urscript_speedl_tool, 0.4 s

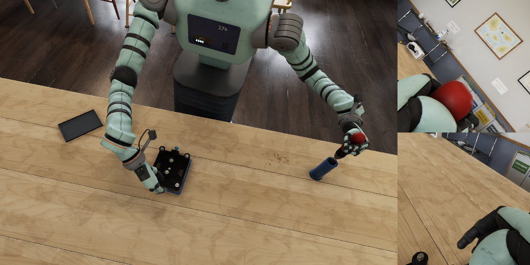R -62 692 254, 41 90 15, 32 1 -95, 15, tips 13 20 105, 13 58 105, 6 37 62. L 470 546 322, -83 -14 -54, -54 -5 84, 0, tips 12 -39 100, 18 -39 104, 4 -38 102. Base. Camera 1554, 6 84 54, 100 -7 0

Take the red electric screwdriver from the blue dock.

speedl(in_tool([0.000, 0.000, 0.000, 0.00, 0.00, 0.00]), a=5) # right
rq_move(209) # right
set_thumb([0.000, 0.000, 0.000]) # right
set_index([0.000, 0.000, 0.000]) # right
set_middle([0.000, 0.000, 0.000]) # right
speedl(in_tool([0.115, 0.005, 0.018, 0.00, -0.02, -0.02]), a=5) # left
rq_move(255) # left
set_thumb([0.000, 0.000, 0.000]) # left
set_index([0.000, 0.000, 0.000]) # left
set_middle([0.000, 0.000, 0.000]) # left
set_base([0.000, 0.000, 0.000])
